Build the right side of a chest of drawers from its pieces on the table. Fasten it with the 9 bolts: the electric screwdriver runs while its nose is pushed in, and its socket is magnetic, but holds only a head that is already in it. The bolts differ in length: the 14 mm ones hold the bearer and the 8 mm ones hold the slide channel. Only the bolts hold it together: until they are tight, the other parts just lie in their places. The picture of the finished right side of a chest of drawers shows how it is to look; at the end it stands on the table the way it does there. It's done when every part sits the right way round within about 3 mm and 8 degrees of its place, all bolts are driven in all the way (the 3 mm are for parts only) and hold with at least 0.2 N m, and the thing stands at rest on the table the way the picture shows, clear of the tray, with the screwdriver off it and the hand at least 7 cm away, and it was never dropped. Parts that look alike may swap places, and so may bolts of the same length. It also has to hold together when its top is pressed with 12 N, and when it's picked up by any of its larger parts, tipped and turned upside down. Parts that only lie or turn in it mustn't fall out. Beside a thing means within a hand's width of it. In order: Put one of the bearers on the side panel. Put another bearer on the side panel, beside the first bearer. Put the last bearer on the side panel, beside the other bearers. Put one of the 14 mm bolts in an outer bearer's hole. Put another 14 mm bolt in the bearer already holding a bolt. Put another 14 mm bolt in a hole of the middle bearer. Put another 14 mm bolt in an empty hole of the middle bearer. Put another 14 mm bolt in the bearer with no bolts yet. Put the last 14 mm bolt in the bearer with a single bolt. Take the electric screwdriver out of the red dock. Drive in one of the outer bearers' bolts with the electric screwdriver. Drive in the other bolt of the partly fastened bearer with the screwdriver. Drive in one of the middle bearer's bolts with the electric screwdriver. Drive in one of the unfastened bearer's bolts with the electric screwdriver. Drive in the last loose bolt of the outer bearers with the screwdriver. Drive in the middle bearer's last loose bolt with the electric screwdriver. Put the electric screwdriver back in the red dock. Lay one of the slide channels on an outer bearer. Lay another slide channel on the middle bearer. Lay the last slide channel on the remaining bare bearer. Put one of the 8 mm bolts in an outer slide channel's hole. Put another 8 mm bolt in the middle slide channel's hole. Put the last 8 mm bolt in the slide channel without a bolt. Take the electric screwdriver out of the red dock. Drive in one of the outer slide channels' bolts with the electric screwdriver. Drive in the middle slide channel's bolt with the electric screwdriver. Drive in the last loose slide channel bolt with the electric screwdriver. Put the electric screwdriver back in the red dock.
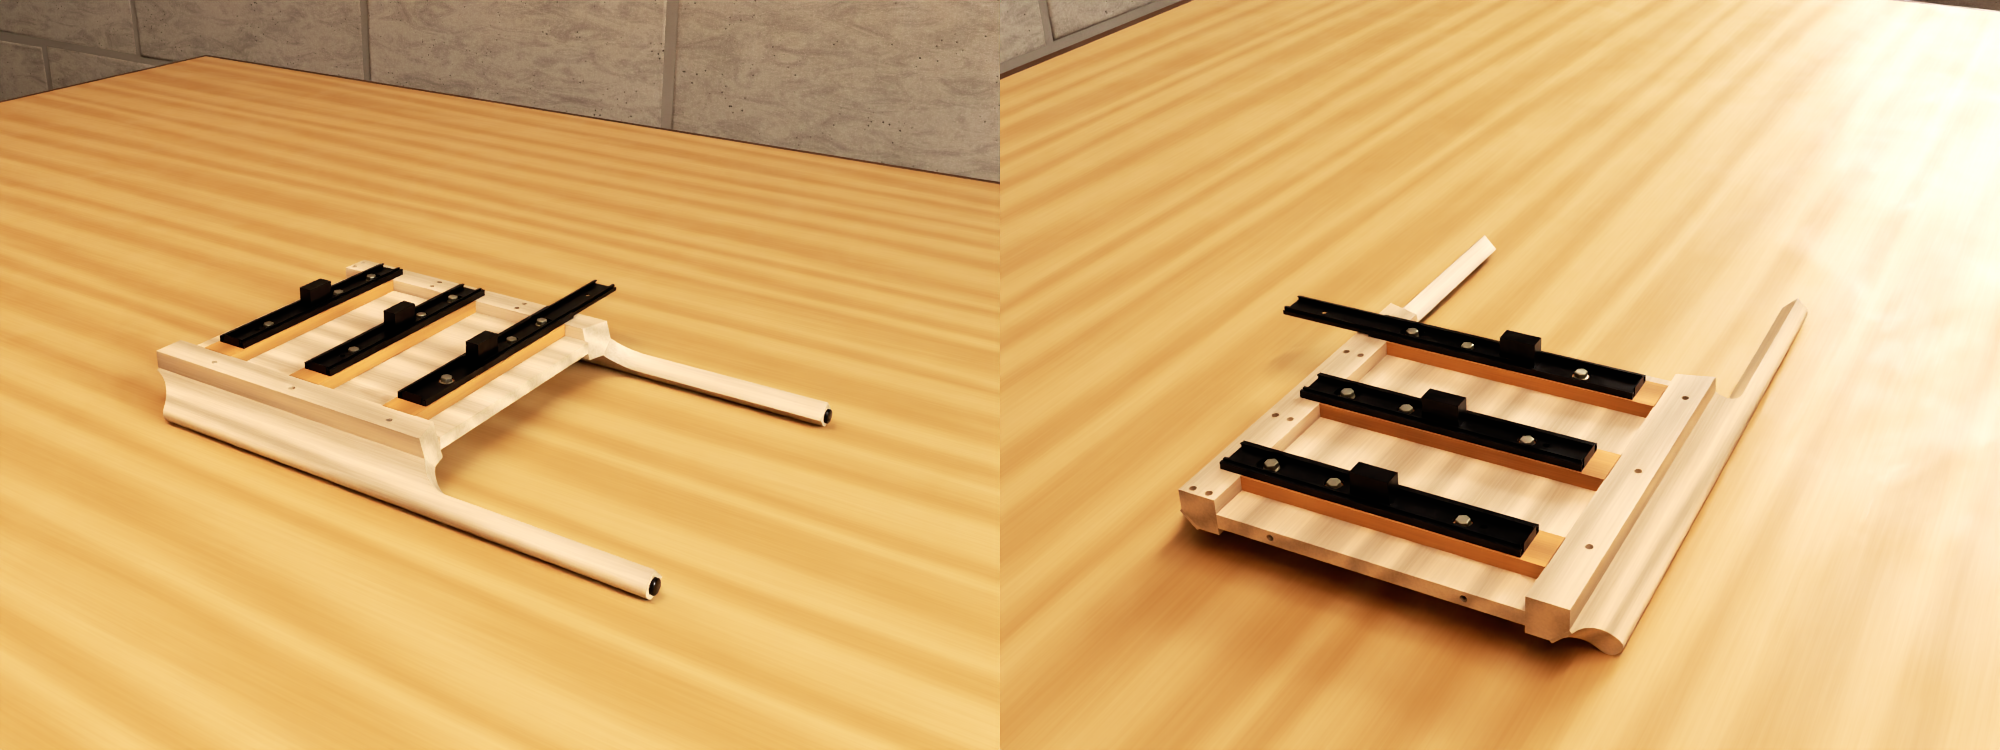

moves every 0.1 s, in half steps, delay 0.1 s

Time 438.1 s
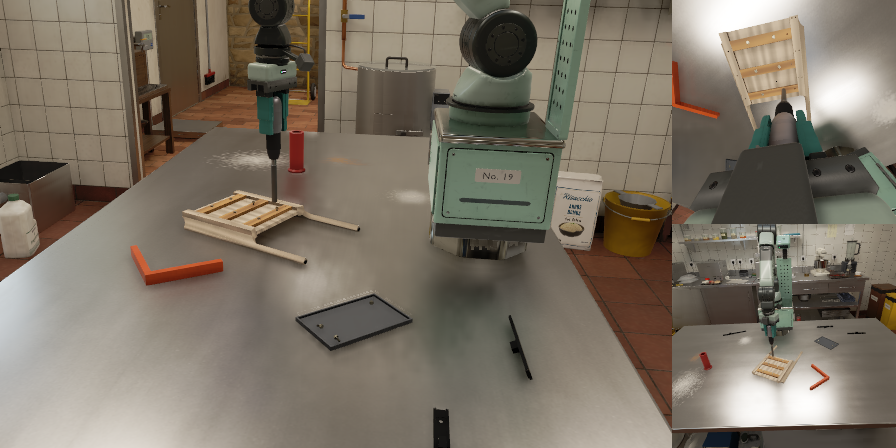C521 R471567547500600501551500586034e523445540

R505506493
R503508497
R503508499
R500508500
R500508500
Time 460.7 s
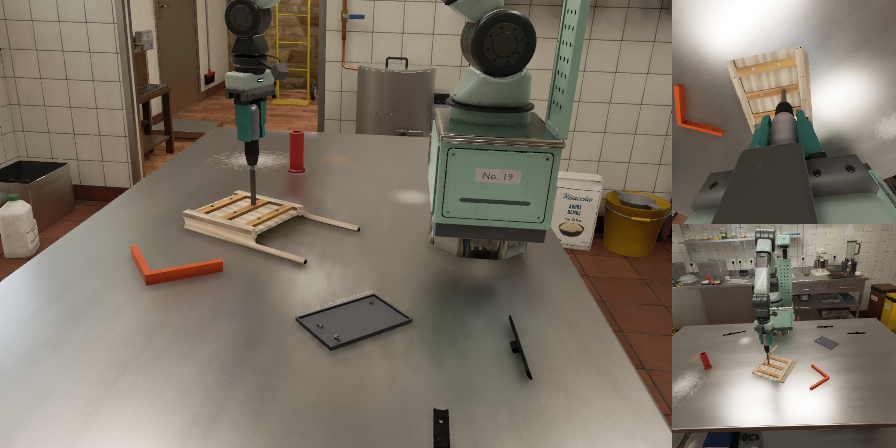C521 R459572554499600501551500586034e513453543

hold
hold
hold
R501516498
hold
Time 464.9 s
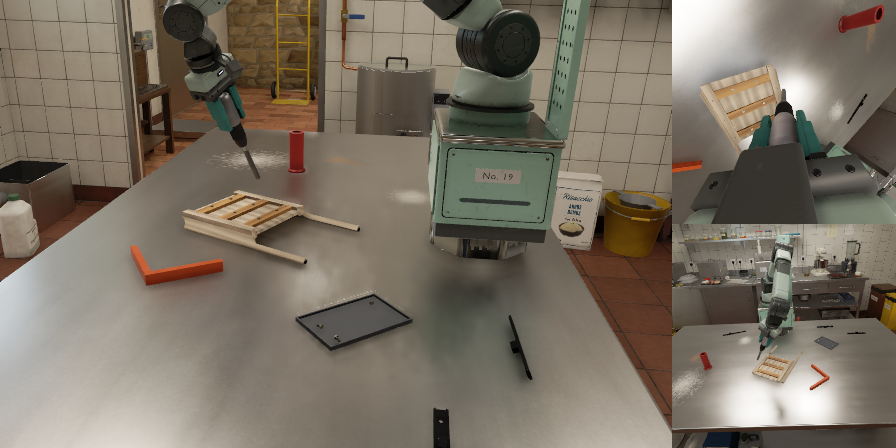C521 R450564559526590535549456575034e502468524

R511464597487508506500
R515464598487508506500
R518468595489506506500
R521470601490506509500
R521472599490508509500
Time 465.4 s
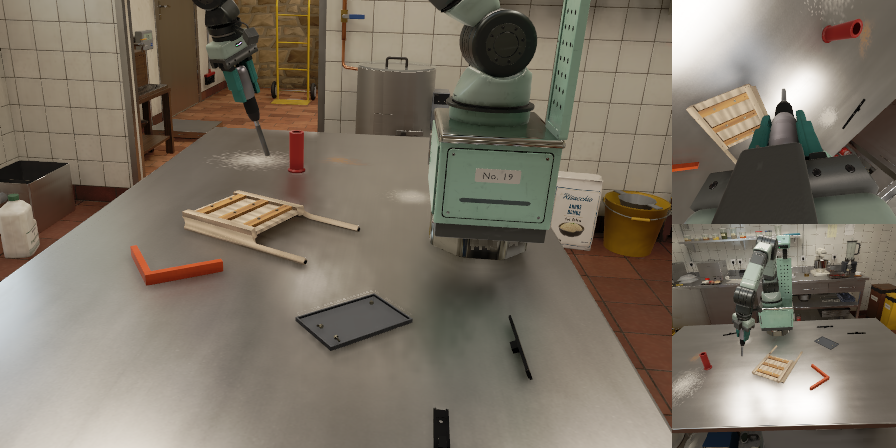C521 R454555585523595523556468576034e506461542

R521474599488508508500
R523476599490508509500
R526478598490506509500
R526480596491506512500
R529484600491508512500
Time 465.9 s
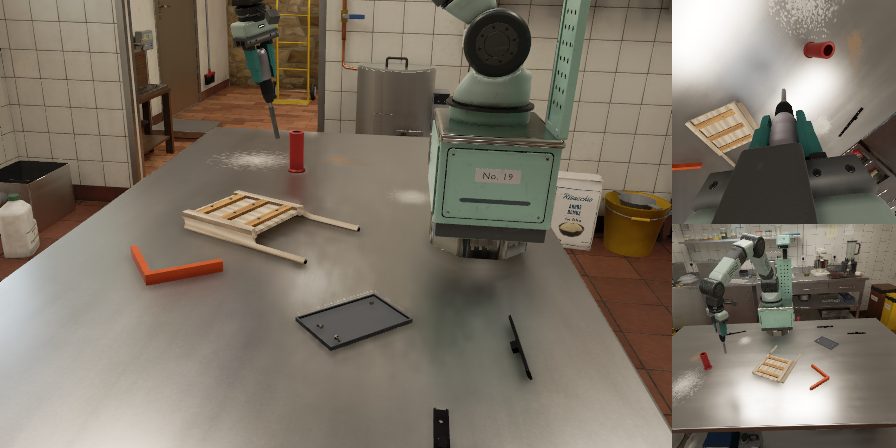C521 R459550608517598512563479575034e511458559

R530486598493508512500
R532488599493508512500
R533490597493506512500
R537496596493506512500
R536508587495506513500
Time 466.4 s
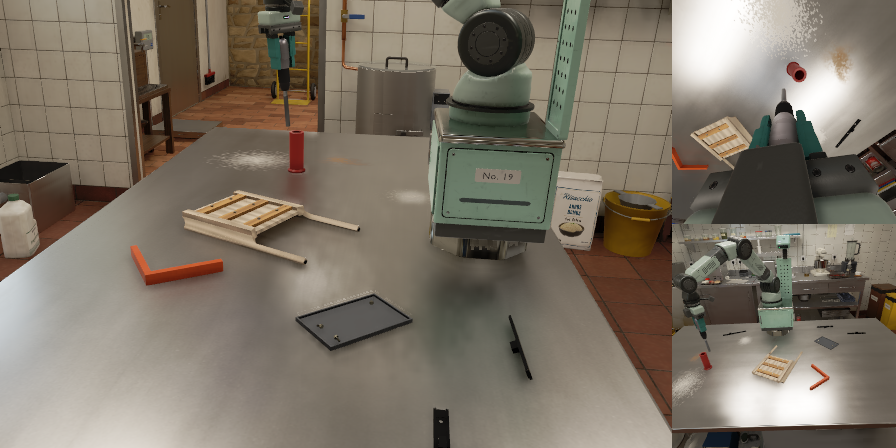C521 R469547637505600503570494571034e516459577

R530526566498506510500
R519544538
R507558509
R502568501500500500500
R503570499
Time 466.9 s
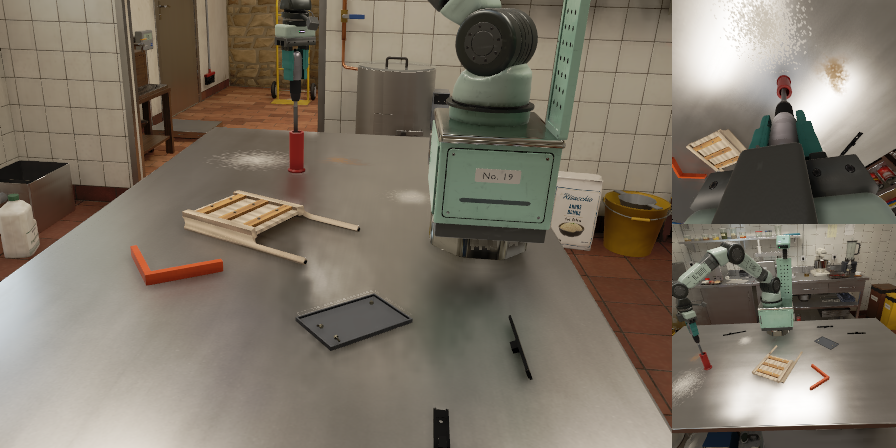C521 R474557649500600501573499569034e519464588

R504572500
R503568499
R500548500
R500526500
R499512502
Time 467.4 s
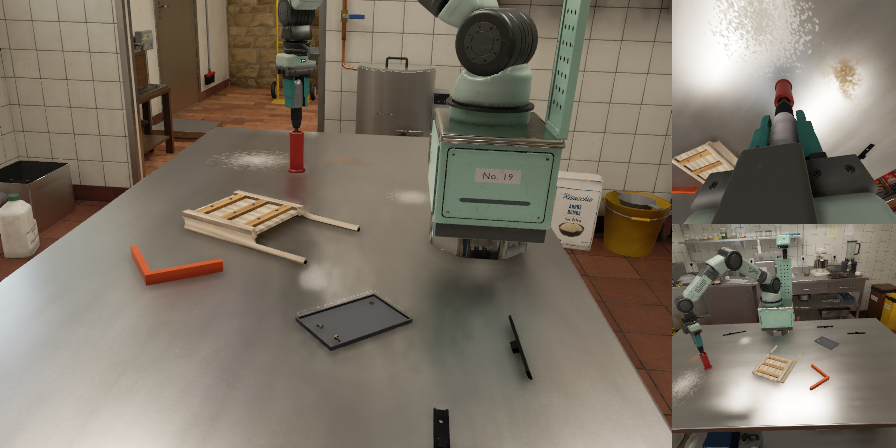C521 R474574649500600501572499569034e515471591

hold
hold
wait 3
R501500498
R500504496
R500508496
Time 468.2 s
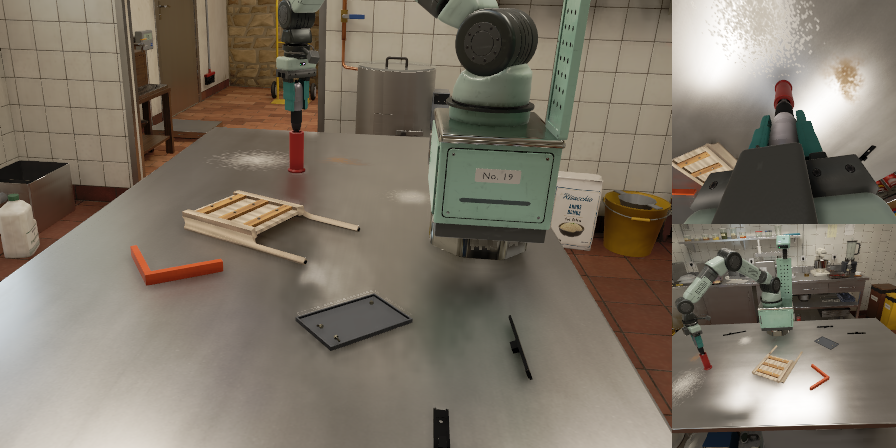C521 R474575649500600501572499569034e515472592

R501510498
R500508500
R500508500
R500508500
R501510498
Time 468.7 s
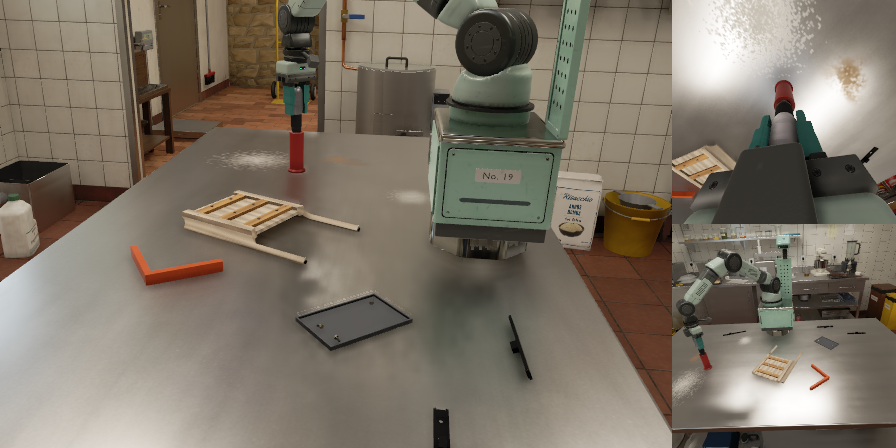C521 R474578648500600501573499569034e514473592

R499510497
R500498500500500500500
R499498497
hold
R499498497497500501500
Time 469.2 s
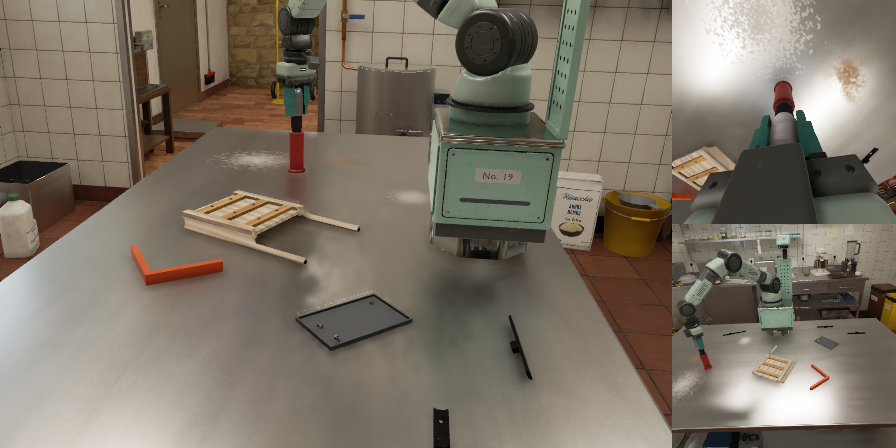C521 R475578648500600502573498569034e514474592

hold
hold
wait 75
R499500497498500499522
hold
R499500497497500501500
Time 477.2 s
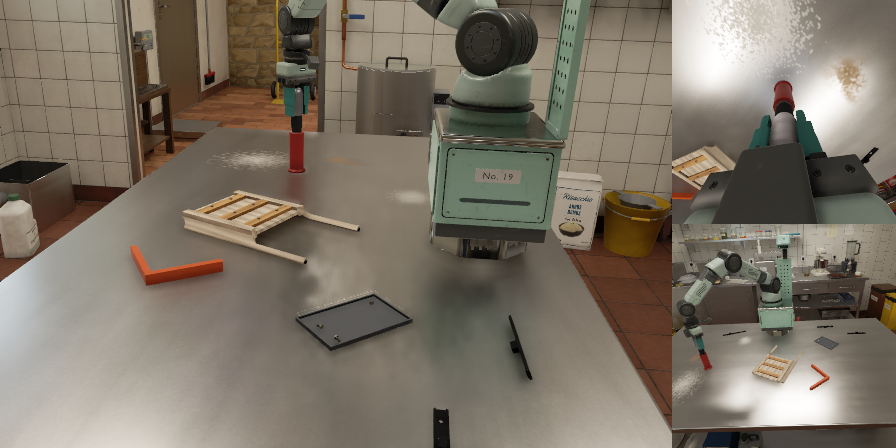C521 R475578648500600502573499569034e514474592

hold
hold
hold
R500498500
R500488500
R500472500
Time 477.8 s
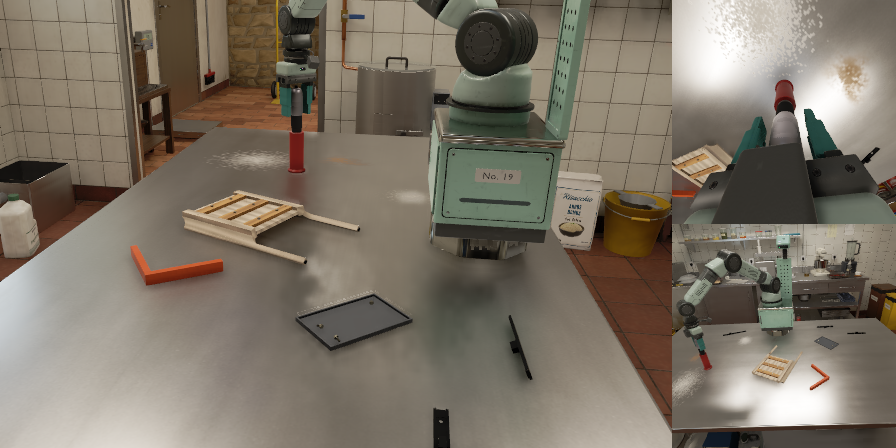C521 R474578648500600500573500569056e514474593

R501452498
R501436498
R500430500
R499428502
R506432502
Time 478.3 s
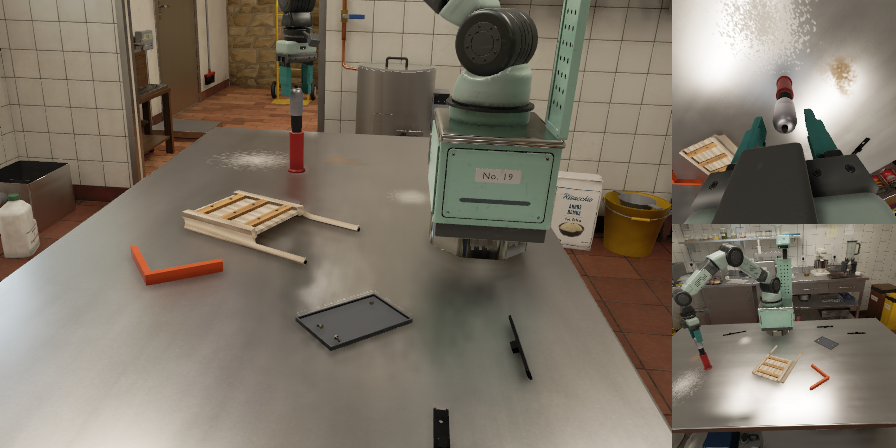C521 R474563648499600501573500569056e517467590

R520434504500502500500
R554448511500506500500
R586462517500512500500
R605478518500514500500
R609490513498514499500
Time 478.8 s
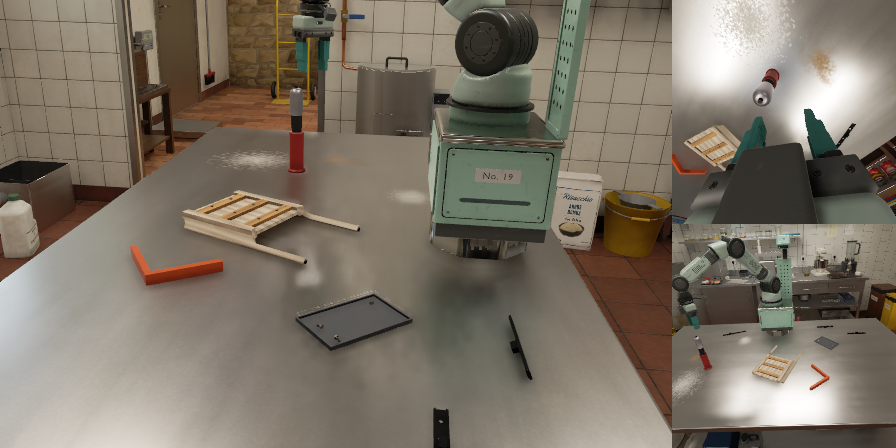C521 R488550650499600501577500564056e525458587

R611504507499514497500
R614514500501514498504
R612520493500514500500
R611524490498514499500
R607530484498514499500
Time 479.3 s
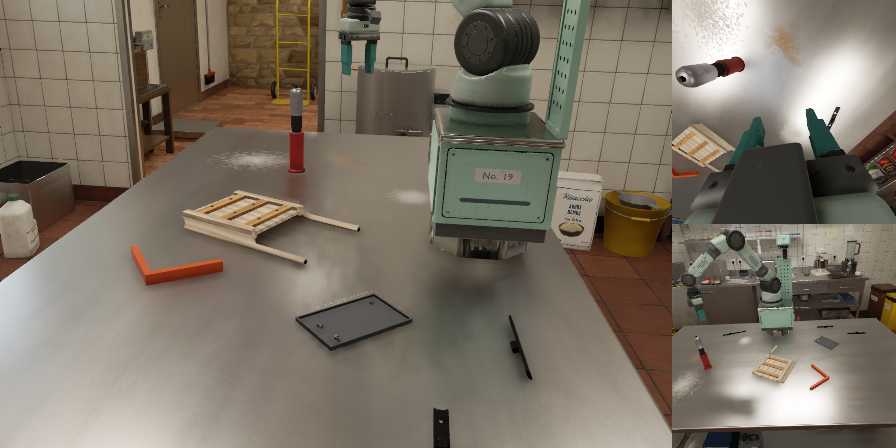C521 R517552651500600501584500554060e538449586

R601536479500514500500
R600544475501516498500
R597548472501516498500
R589552466498514499500
R586558463498512499500
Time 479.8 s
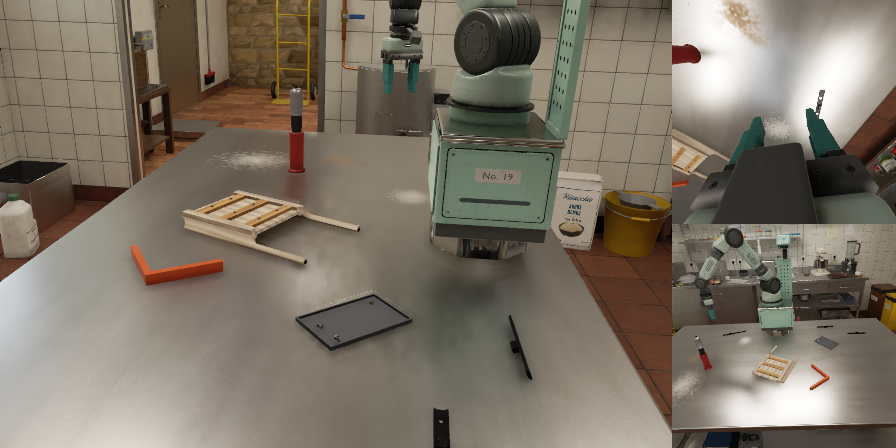C521 R543563645500600500591500542060e548446587

R583568459500512500500
R578574460500514500500
R570576459500514500500
R565576455500512500500
R558578452500512500500
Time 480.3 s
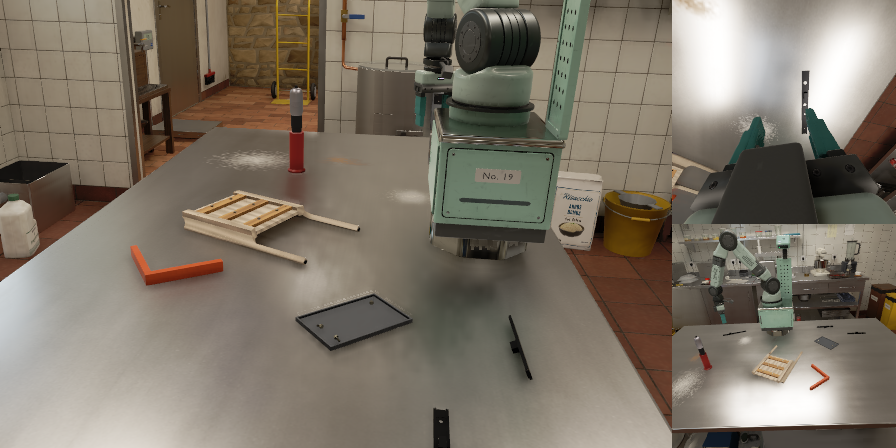C521 R563582634500600500595500531060e556449596

R553582452498512499500
R545582456498510499500
R539578462500510500500
R527558474
R517536485500504500500
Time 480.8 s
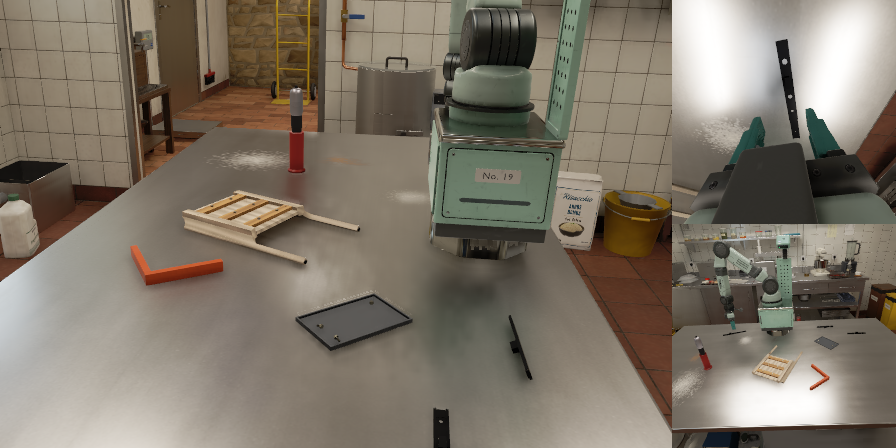C521 R576602623500600499598501522060e573461612

R509518495
hold
hold
R500498500
hold
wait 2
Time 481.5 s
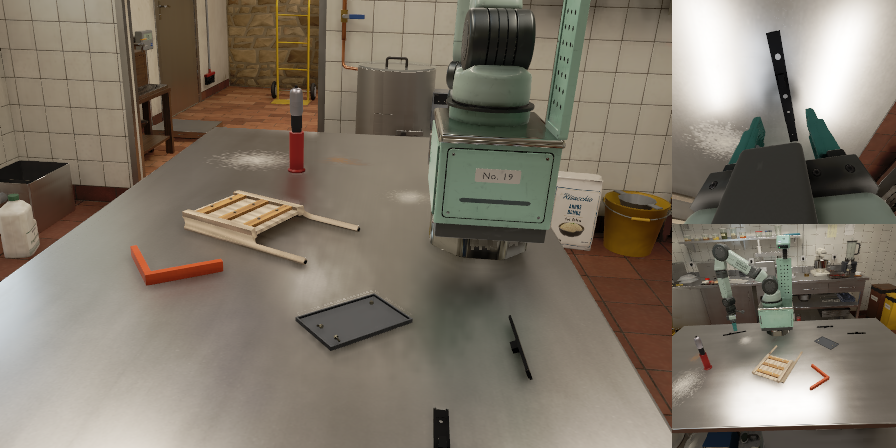C521 R577606622500600499598501521060e578466615

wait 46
R500502504500500500464
R499508514
R497514529
R496520542503500499500
R496526548
R496528542
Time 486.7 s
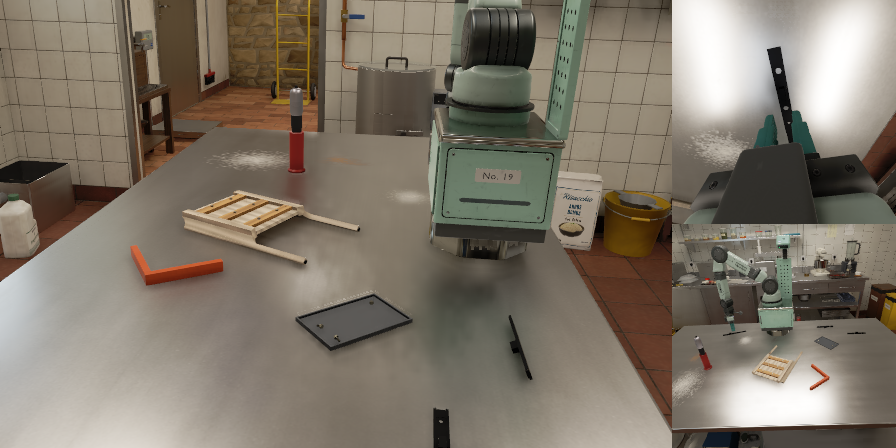C521 R577608627500600500598500521024e576469617

R496526531
R497522514
R499516504
R500508500
hold
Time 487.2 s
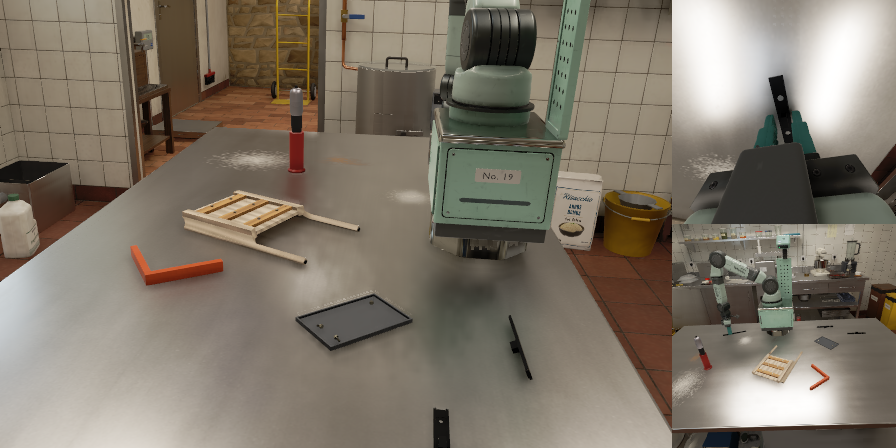C521 R576615634500600500598500521024e574475622

hold
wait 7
R500500500500500500476
hold
hold
hold
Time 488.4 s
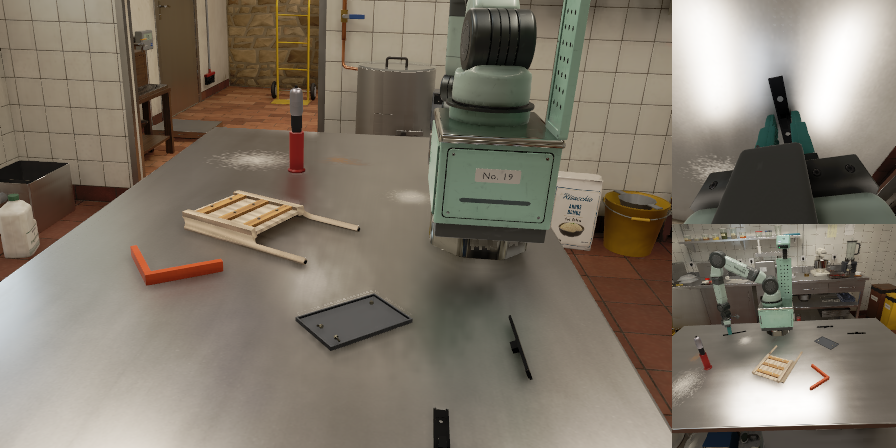C521 R576615634500600500598500521014e575475622

hold
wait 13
R501490498
R501478498500498500500
R478462500500488500500
R446450500500476500500
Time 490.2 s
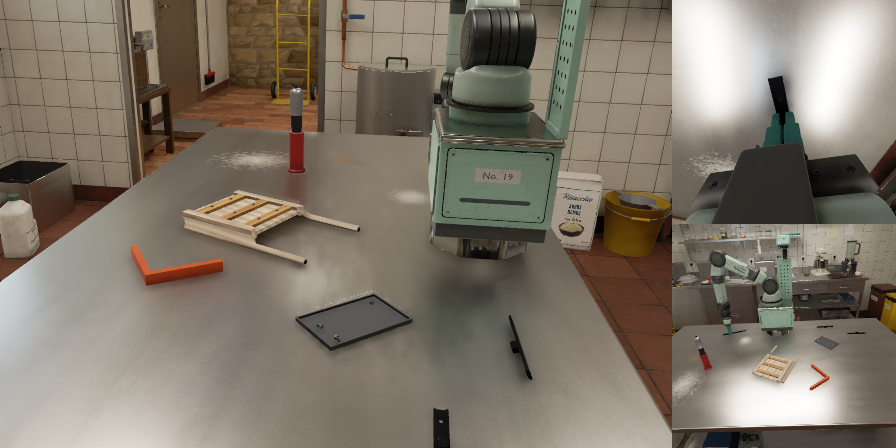C521 R576613634500600501598500522007e574473620

R420444501498466499500
R408446500498458499500
R401452495500454500500
R395456489500452500500
R393462482500452500500
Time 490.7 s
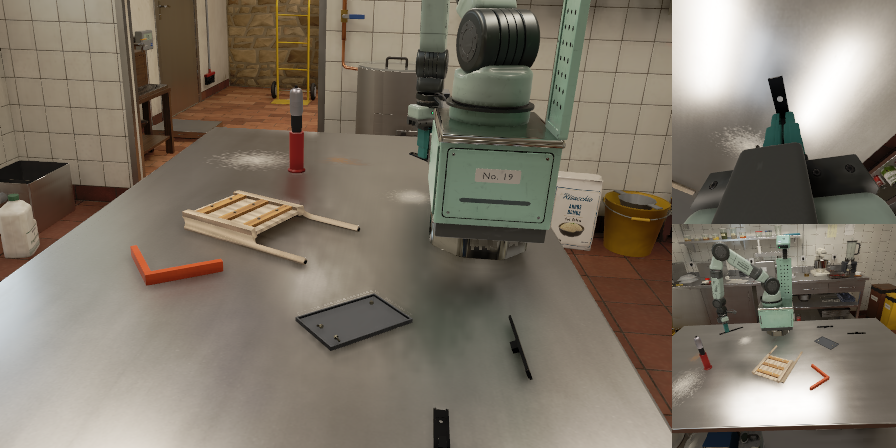C521 R559600634500600500588500547007e555462610

R393464477500452500500
R398470469500452500500
R397474461499450502500
R400478454499452502500
R404480449500452500500e448490447
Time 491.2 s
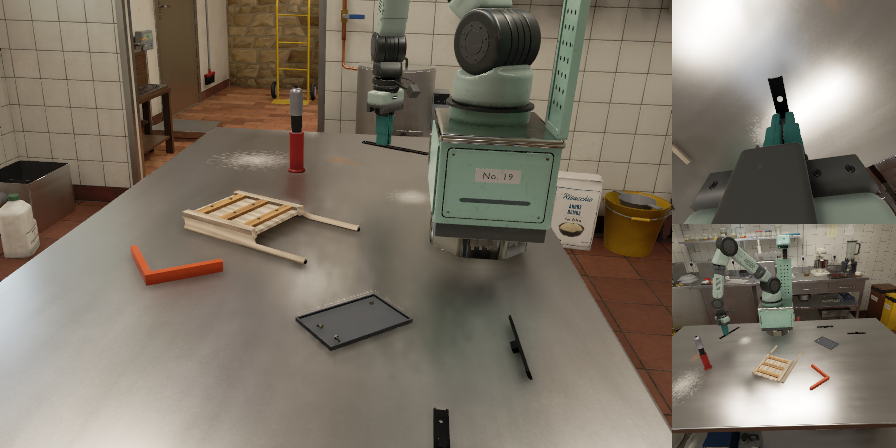C521 R528590626500600500555500583007e538456596

R404484443500452500500
R408488440500452500500
R414494436500452500500
R413498427499452502500
R418500418499452502500
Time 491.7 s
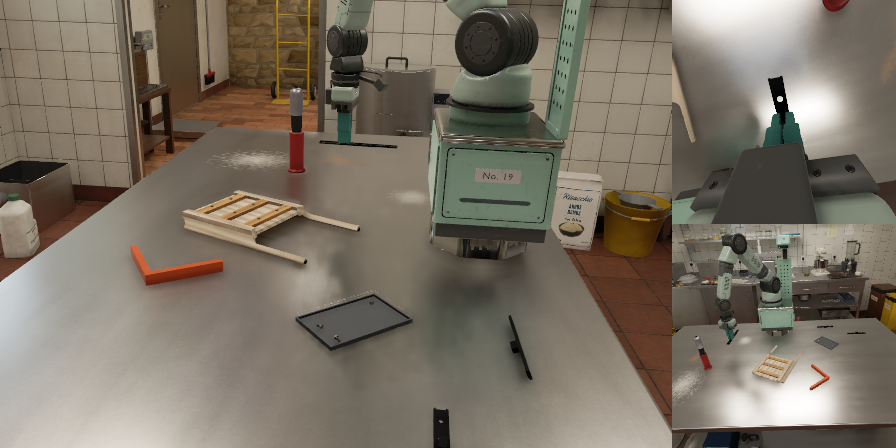C521 R504587611500600500514500599007e526455583

R426502415500452500500
R432506411500452500500
R437508409500454500500
R439510403500454500500
R445512401500454500500
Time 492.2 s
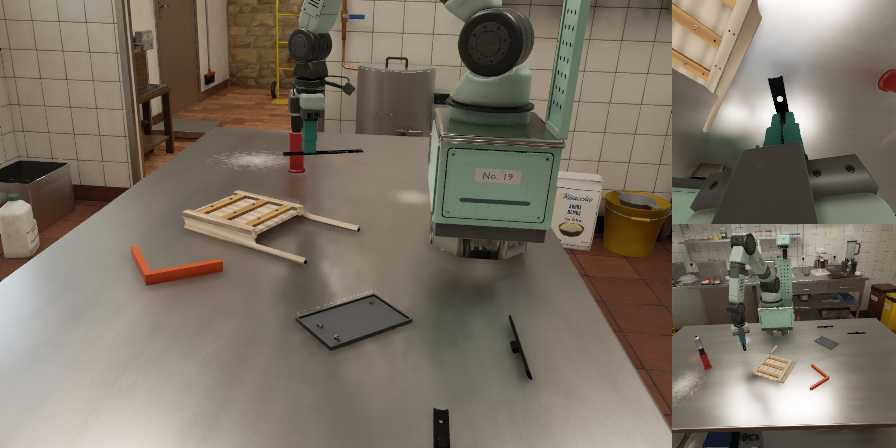C521 R485588588500600500471500596007e517456570

R450518397498454499500
R459522398497454501500
R466526396499454502500
R471528398500456500500
R477534401500458500500
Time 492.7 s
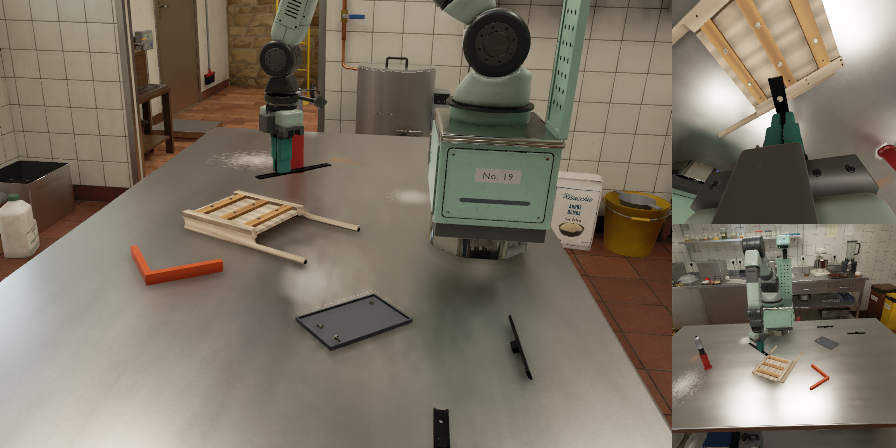C521 R473593561500600499434500575007e508460556

R483538412500462500500
R490534432500472500500
R495522457499482502500
R498510478499490502500
hold
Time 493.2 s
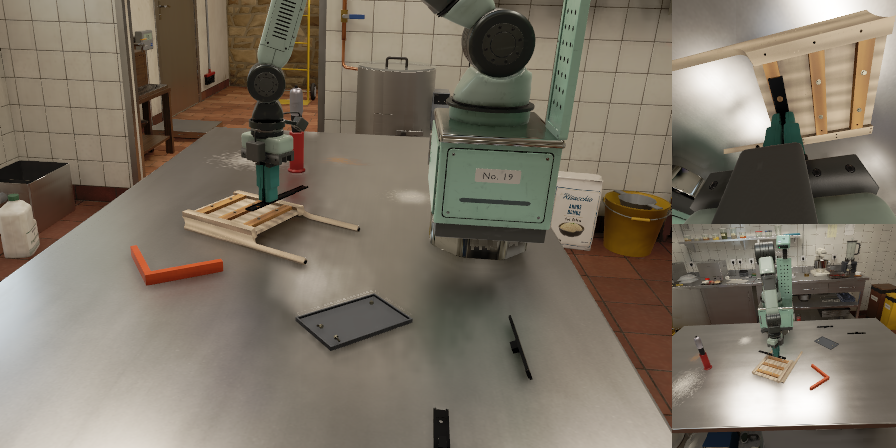C521 R469601541500600499415500552007e501467544

R501500498
hold
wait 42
R500502500
R500506500
R499508502
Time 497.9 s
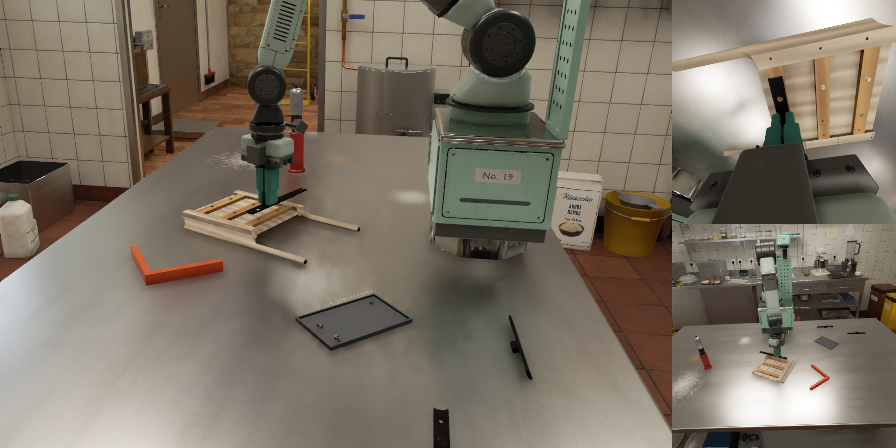C521 R469602540500600499414500551007e500467544

R499508502
R499510502
R502510501
R502510501
R500510500
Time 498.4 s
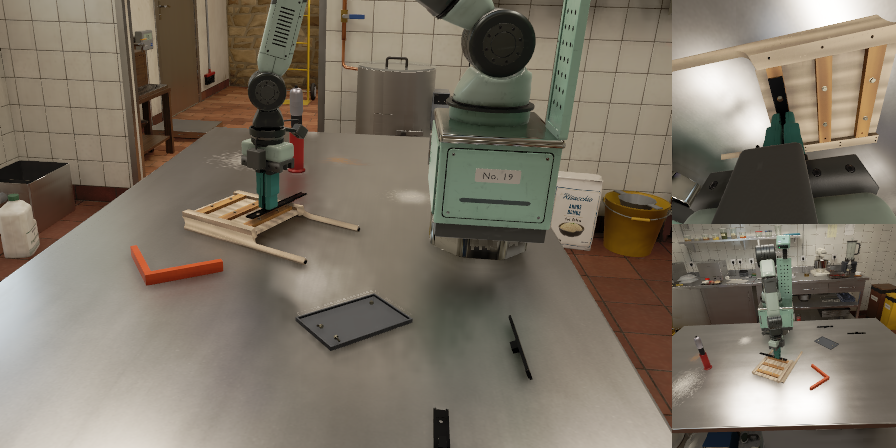C521 R469604540500600499414500551007e499469544

R500508500
R501506498
R500506500
R498506499
R500506500
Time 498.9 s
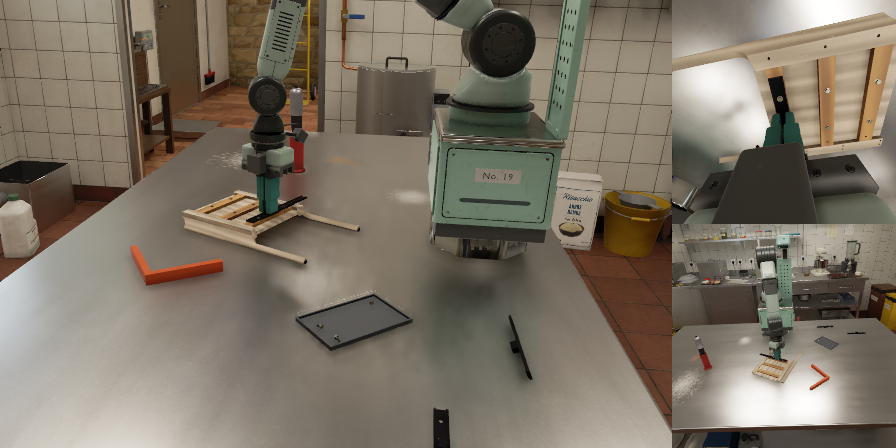C521 R469606540500600499414500551007e498471544

R500500500
hold
hold
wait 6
R503502499
R503504499
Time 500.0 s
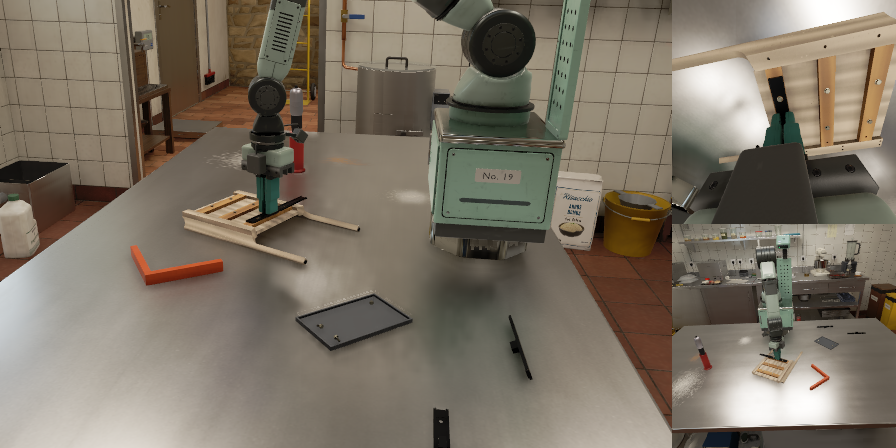C521 R469606540500600499414500551007e498471544

R499502502498500499500
R497502501
R497504497
R500504496
R503504499
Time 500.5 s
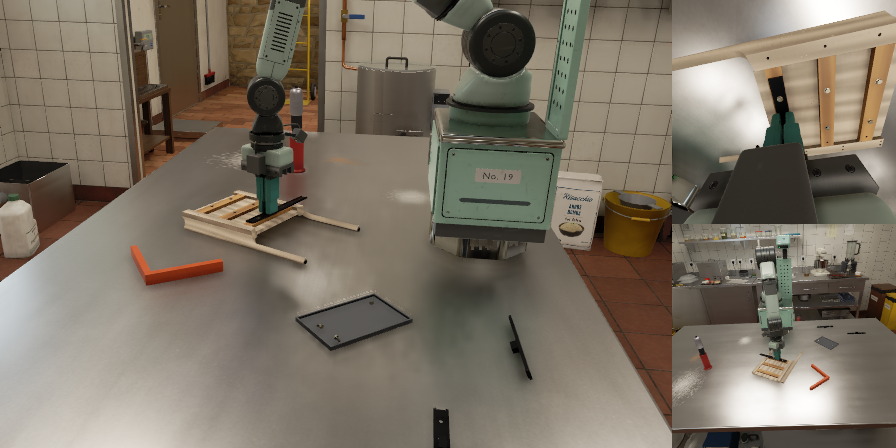C521 R469606540500600499414501551007e498471544

R501504503
R497504501
R496504499
R501504498
R503502499
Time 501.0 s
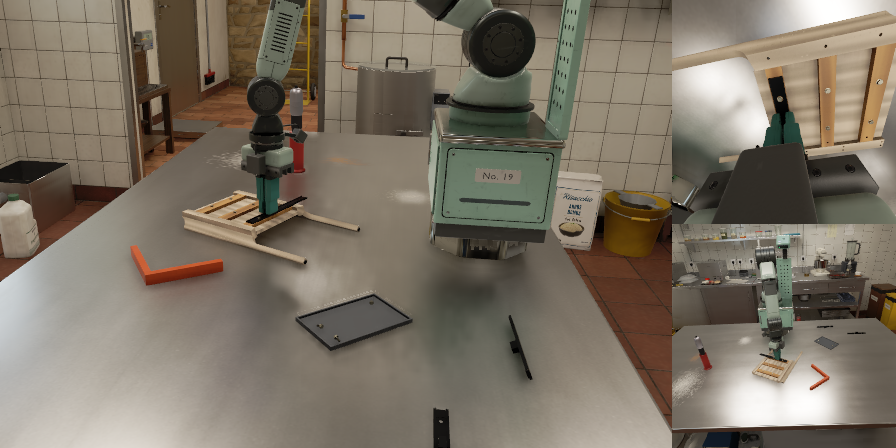C521 R469606540500600499414501551007e498471544

R501502503
R499504502
R496504499
R499504497
R502504501
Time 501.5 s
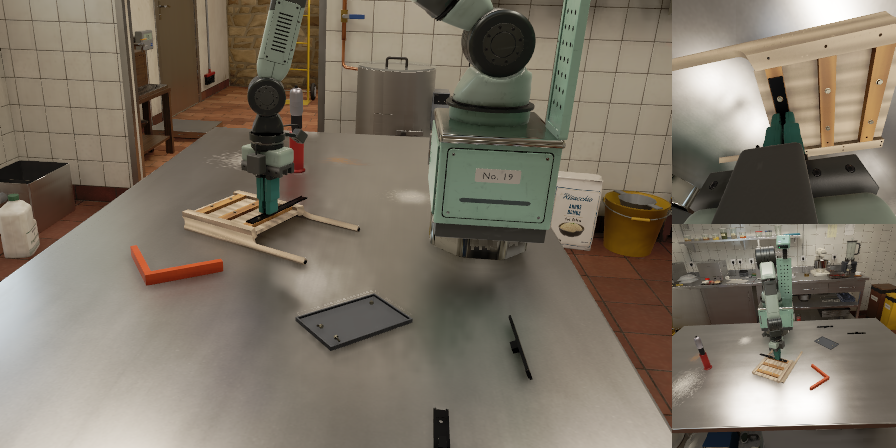C521 R469607540500600499414501551007e498471544

hold
R500502500
hold
R498502499
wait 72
R500500500500500500514
R500500500500500500513
hold
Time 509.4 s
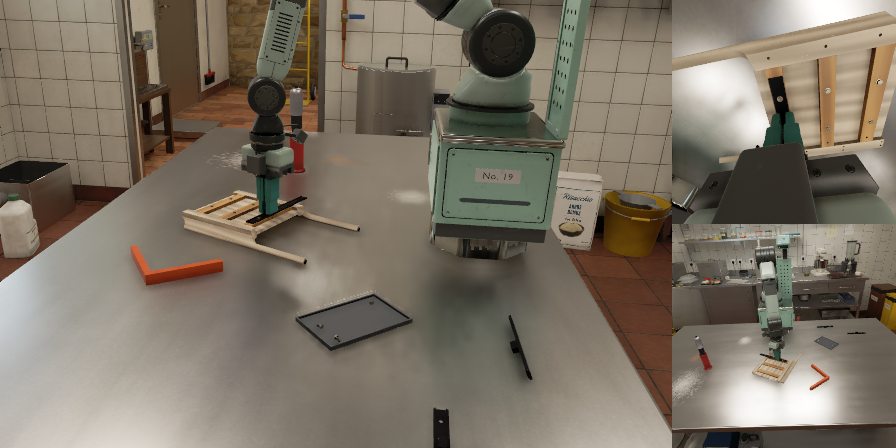C521 R469606540500600499414501551007e498471544

hold
hold
R500492500
R501480498
R500468478500498500500
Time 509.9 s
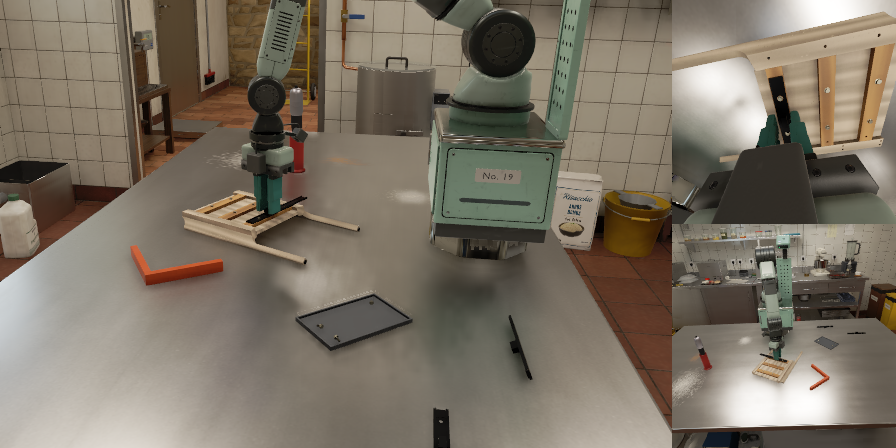C521 R469605540500600499414501551020e498471544

R502460451500496500500
R507462421500494500500
R513470406500492500500
R518478395500492500500
R520484394501492498500
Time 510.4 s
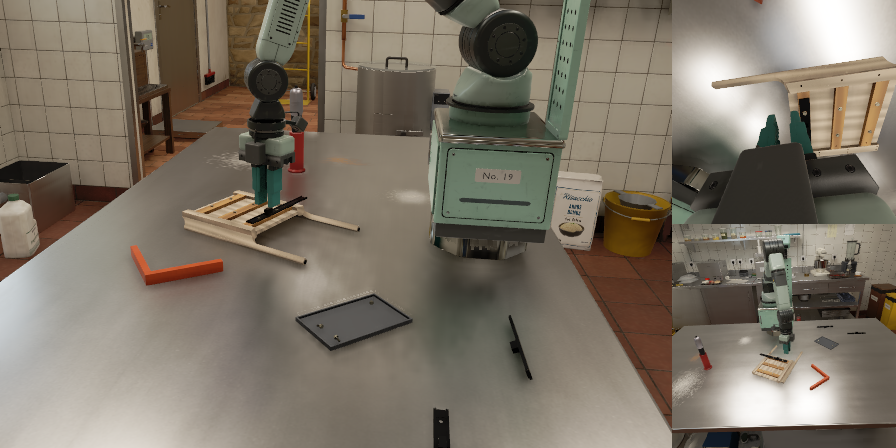C521 R471597523500600499412500547020e503464534

R528488391500490500500
R536490398500490500500
R542492398500492500500
R545492402500492500540
R551492404500492500500
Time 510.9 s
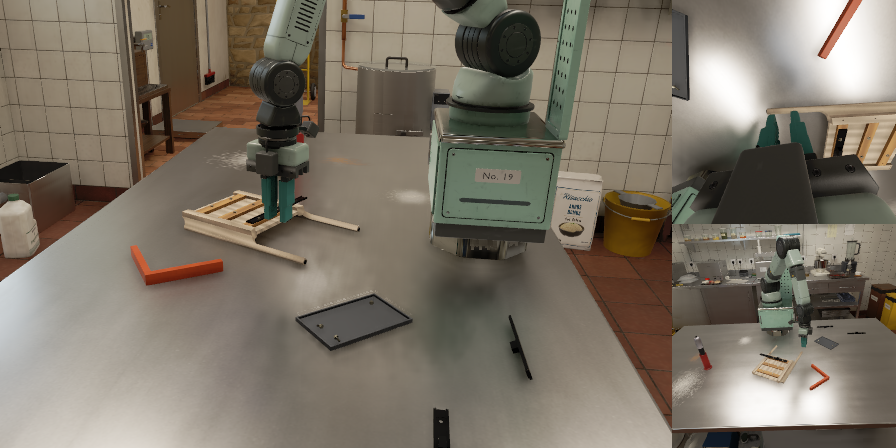C521 R480594496500600500408500540020e510462515

R556492408500490500500
R562496408500490500500
R566498414500492500500
R572500416499492497500
R577502419499490497500
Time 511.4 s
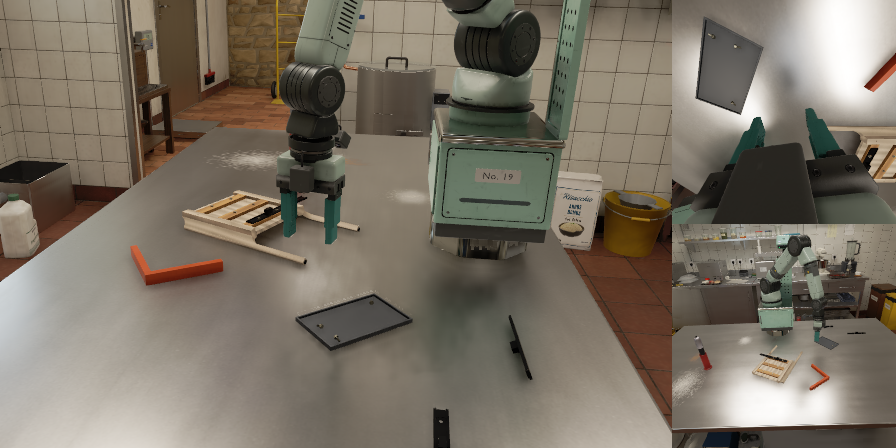C521 R496592472500600500405500532060e521461499

R581506425500490500500
R587508427500492500500
R588510434500492500500
R591514437500490500500
R590516447500490500500
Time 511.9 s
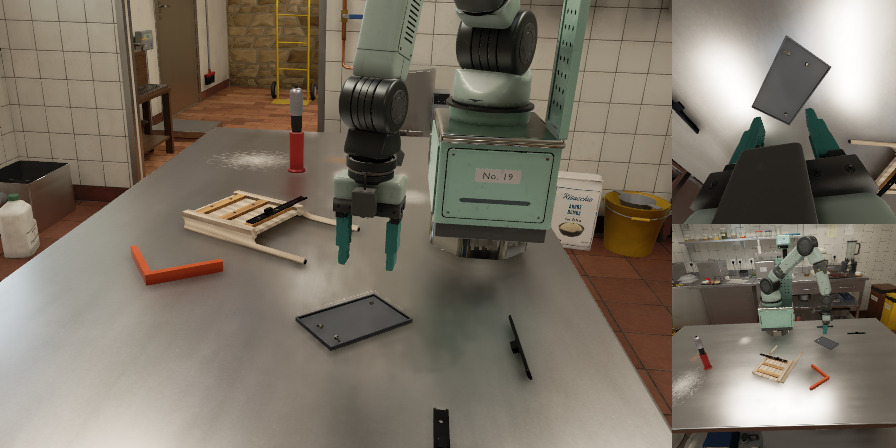C521 R518594453500600500403500524060e535462485

R594516451500492500500
R597516456500492500500
R599516462500492500500
R599518468500492500500
R602522471498490499500
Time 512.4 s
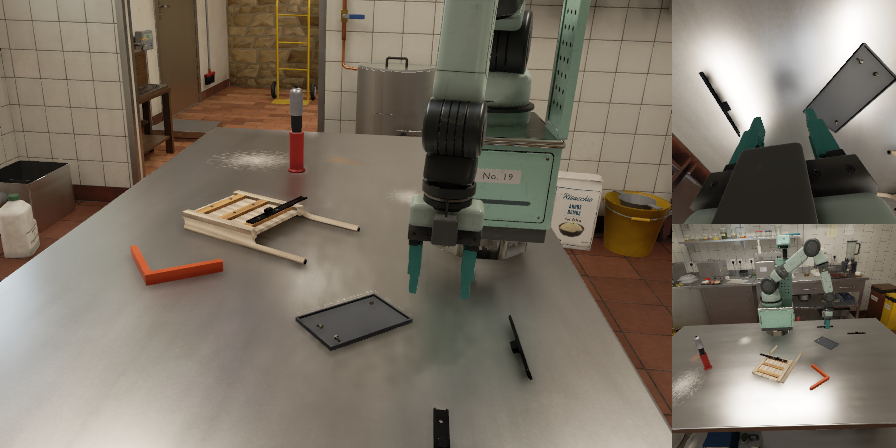C521 R544599441500600501401500517060e551465473

R599524479498490499500
R592526485500492500500
R570522491
R547518495500496500500
R522510498
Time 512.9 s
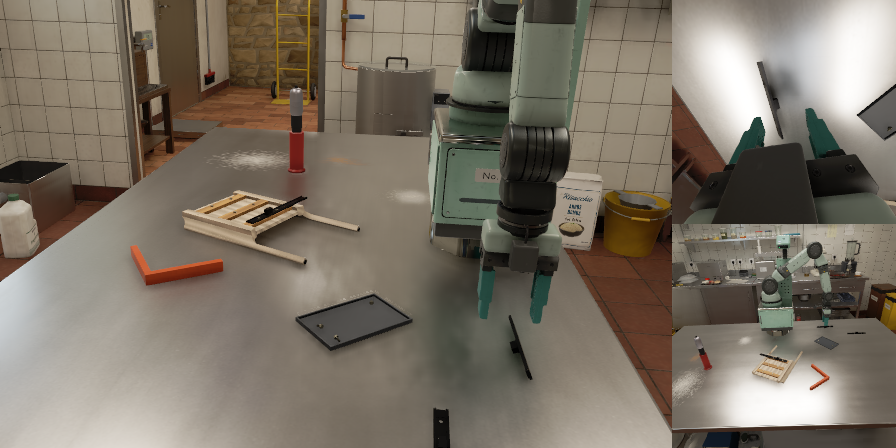C521 R566605437500600501401500510060e568470466

hold
R502500501
hold
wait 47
R499502497500500500460
R501508487
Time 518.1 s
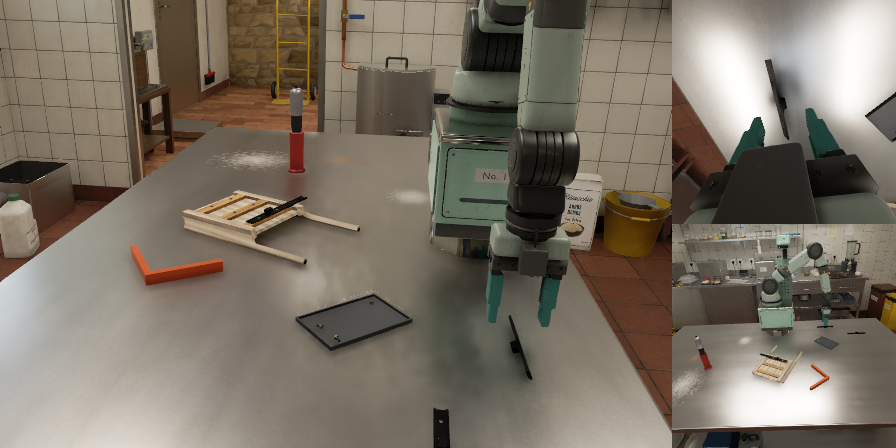C521 R568606437500600500400500509060e570471466

R502518477
R505528465e508534480
R504532458501498498500
R504528467
R505522481
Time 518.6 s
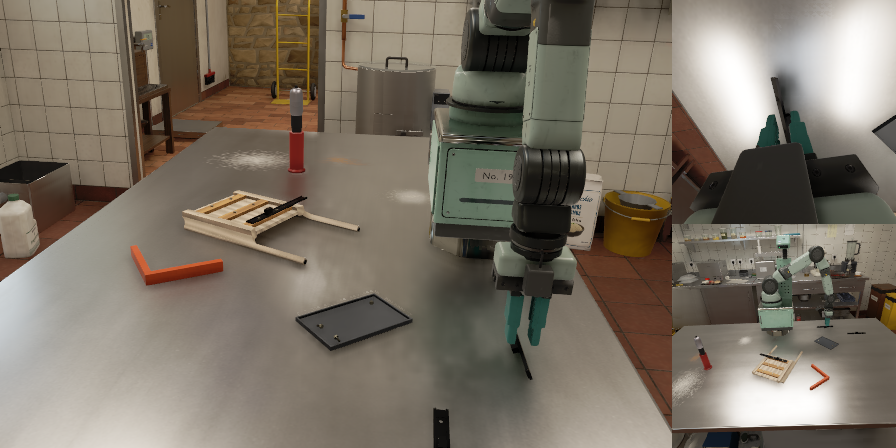C521 R569611431500600501400500509020e571477462

R509512493
R510502495
R510498497
R512498498
R513498499
